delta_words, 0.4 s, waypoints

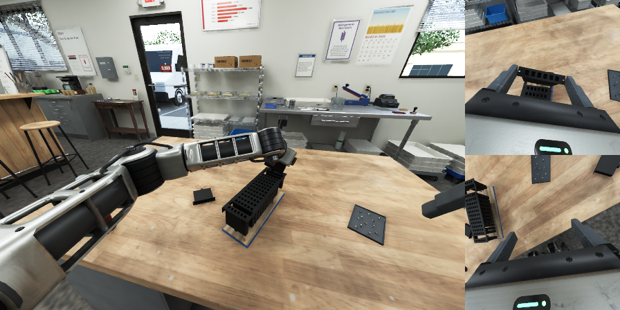R 347 184 138, 10 91 41, 84 14 -53, 108. L 166 252 496, 37 54 76, 79 25 -56, 93. Base. Camera 475, 0 45 89, 100 0 0

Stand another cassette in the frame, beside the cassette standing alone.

R right 0 L left 1 down 8 away 2 tipaway 0 close 13 B500500500
